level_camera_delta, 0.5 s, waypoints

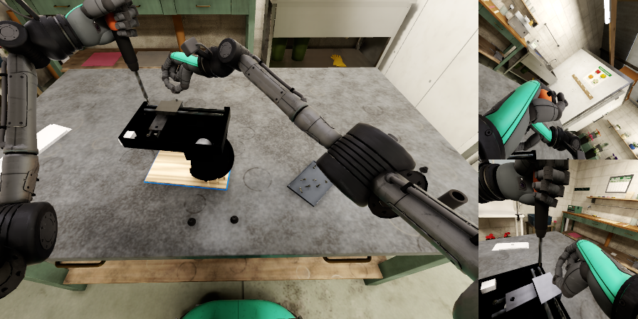R -195 297 504, -62 78 -9, -55 -35 75, 0, tips 17 41 106, 19 52 108, 7 44 65, -10 42 58, -21 41 52. L -195 113 490, 100 -8 -3, -2 6 -100, 0, tips 36 -65 102, 19 -36 71, 5 -35 70, -9 -31 65, -22 -32 60. Base. Camera 534, 0 77 64, 100 0 0

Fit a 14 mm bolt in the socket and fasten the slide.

R500500500t501503499i501496497m500500500r500500500l500499500 L500504498500500501500t497495497i502492486m500490485r499490490l499490489 B500500500
